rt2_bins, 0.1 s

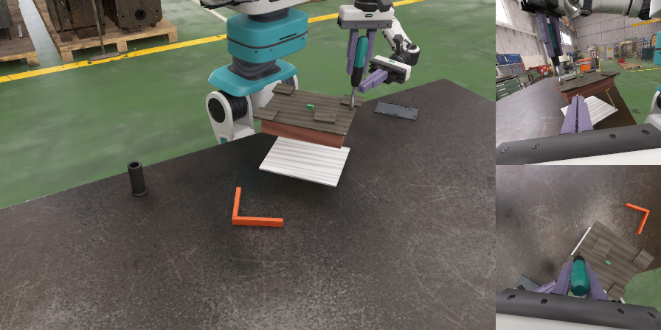R 489 -102 309, 0 -1 -100, -62 -78 1, 27. L 430 40 185, 0 -99 -14, -100 0 -1, 2. Base. Camera 1111 -1067 802, -60 54 -59, 67 74 0

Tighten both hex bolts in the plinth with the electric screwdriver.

0 128 128 128 128 128 168 222 128 128 128 128 128 128 255 128 128 128
